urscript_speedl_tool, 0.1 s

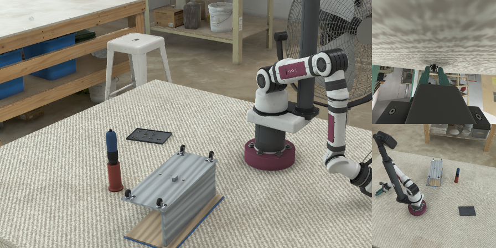R 607 870 1359, 86 50 -10, 11 0 99, 21. Camera 887, -1 41 91, 100 3 0

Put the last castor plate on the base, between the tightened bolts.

speedl(in_tool([0.003, 0.000, 0.004, 0.03, -0.01, 0.02]), a=5)
rq_move(187)
